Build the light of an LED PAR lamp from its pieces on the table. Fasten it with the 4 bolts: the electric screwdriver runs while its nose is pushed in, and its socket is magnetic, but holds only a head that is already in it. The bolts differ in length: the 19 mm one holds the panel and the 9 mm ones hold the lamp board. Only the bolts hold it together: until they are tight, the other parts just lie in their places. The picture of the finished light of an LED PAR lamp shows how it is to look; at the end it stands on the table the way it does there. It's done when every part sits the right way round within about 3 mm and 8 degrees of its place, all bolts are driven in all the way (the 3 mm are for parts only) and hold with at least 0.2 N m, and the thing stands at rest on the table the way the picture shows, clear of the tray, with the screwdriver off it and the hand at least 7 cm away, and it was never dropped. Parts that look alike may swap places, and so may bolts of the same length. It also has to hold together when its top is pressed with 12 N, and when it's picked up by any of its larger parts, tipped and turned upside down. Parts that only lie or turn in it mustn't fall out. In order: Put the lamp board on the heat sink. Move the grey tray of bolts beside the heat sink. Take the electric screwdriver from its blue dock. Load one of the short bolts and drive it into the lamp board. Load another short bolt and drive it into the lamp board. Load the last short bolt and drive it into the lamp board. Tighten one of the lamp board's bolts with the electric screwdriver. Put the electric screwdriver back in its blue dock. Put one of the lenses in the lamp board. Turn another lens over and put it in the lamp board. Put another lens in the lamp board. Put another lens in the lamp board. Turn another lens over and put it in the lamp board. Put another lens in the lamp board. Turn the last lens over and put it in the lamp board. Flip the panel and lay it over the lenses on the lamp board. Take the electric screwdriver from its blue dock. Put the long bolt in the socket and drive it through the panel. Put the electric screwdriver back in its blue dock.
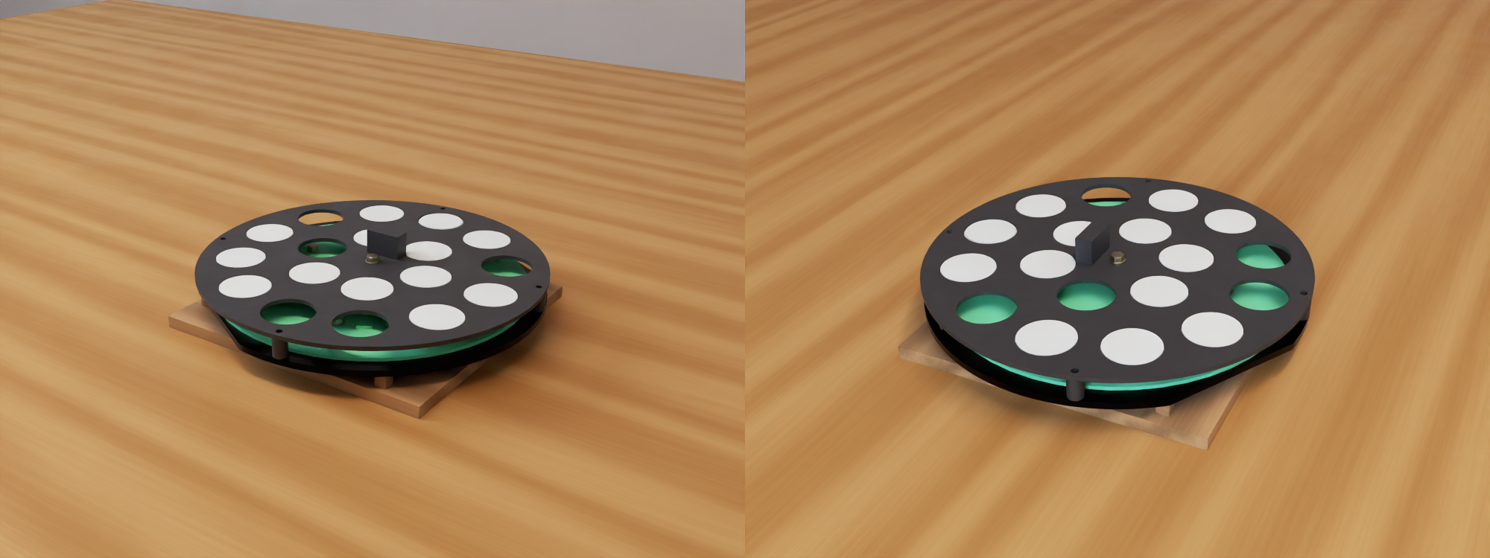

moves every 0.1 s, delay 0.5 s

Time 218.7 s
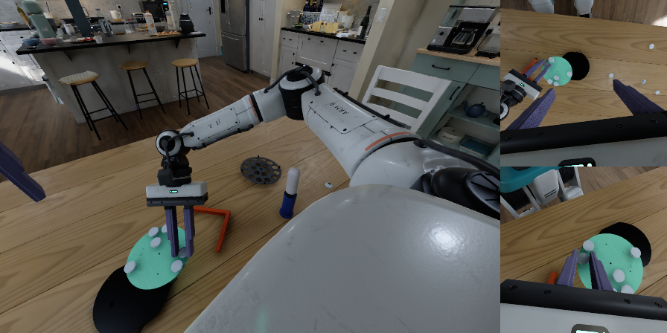C542 R457622292501578438400499497025e525542343 L425549274504600499431502428128e400504205 E452542

R498502498
hold
hold
hold
hold
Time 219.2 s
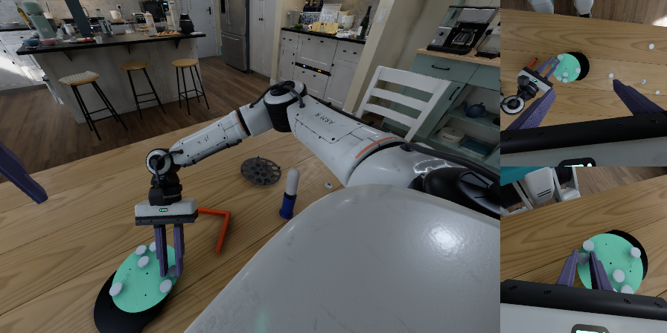C542 R452628286500577437400497496025e519546342 L425550274504600499431502428128e400504205 E452542

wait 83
R496502495500499500500
R490505489e485500495
R486507486 Le500500500
R485507487501500501500
R489508490
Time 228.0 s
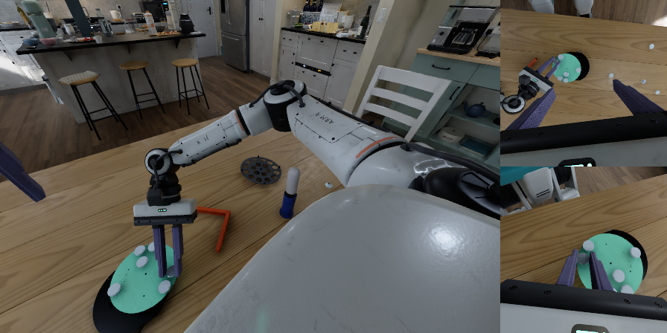C542 R452627285500577437400497496025e519546342 L425549274504600499431502428128e400504205 E452542

R495510494
R498506498
hold
R500500500
hold
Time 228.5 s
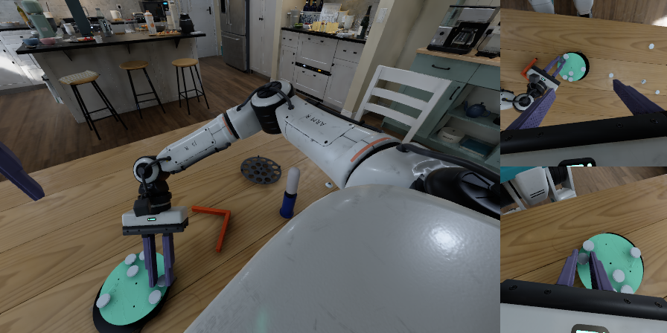C542 R446631280501578437400496494025e511547338 L425549274504600499431502428128e400504205 E452542

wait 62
R499501500
R499502499500499500500
R499502499
R499502499
R500502500
R500502500
